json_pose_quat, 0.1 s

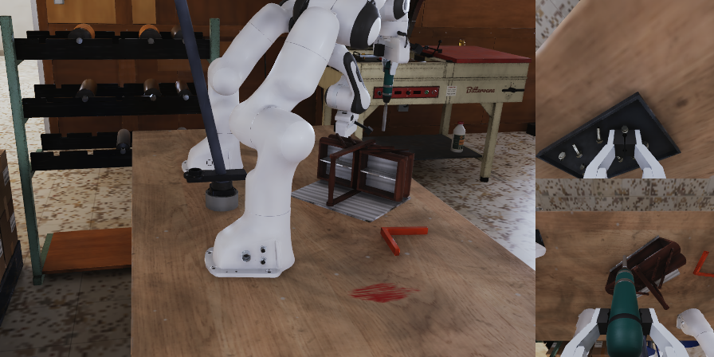R 564 118 392, 1 0 -100, 0 -100 0, 31. L 604 552 15, 0 0 -100, -59 -81 0, 2. Camera -231 -1581 674, 22 91 -34, 98 -22 3
{"right": {"position": [0.564, 0.118, 0.392], "rotation": [0.000, 1.000, 0.000, 0.005], "gripper": 0.031}, "left": {"position": [0.604, 0.552, 0.015], "rotation": [0.000, 0.950, -0.312, -0.001], "gripper": 0.002}}

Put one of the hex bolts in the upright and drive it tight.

{"right": {"position": [0.563, 0.117, 0.395], "rotation": [0.000, 1.000, -0.016, 0.005], "gripper": 0.000}, "left": {"position": [0.604, 0.552, 0.020], "gripper": 0.000}}
